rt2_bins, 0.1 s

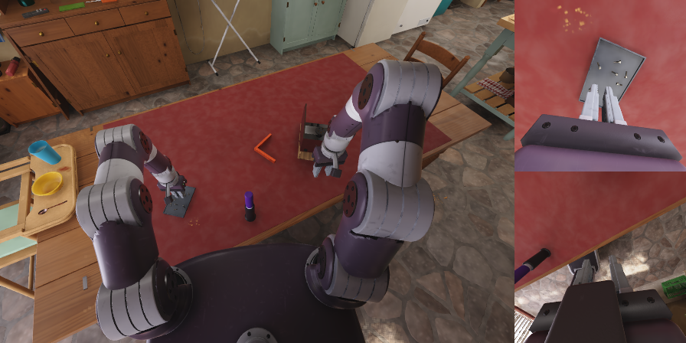R 403 -292 1005, 0 0 -100, 0 -100 0, 34. L 480 265 819, 2 -1 -100, 15 99 0, 13. Base. Camera 12 -9 1672, 53 -7 -84, -13 -99 0

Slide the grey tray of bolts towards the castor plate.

0 128 128 128 128 128 128 162 126 123 120 129 126 120 220 128 128 128
